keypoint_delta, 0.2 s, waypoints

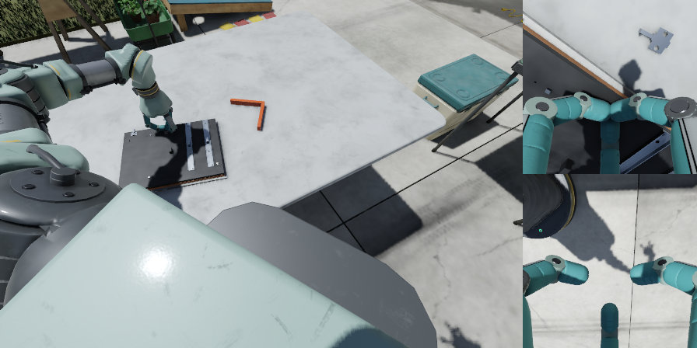R 479 345 71, 0 100 0, 100 0 -8, 43, tips 0 -30 133, 26 15 133, -25 14 133. L -324 591 542, 0 100 -2, 16 2 99, 0, tips 0 8 132, 7 -3 132, -7 -4 132. Base. Head 30 59. Camera 1374, 0 85 52, 100 0 0

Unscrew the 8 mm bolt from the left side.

R500500500496500501505500500t500500500i500500500m500500500 L501501500490499494510499506t500497498i496502498m503503497 B500500500 E499500
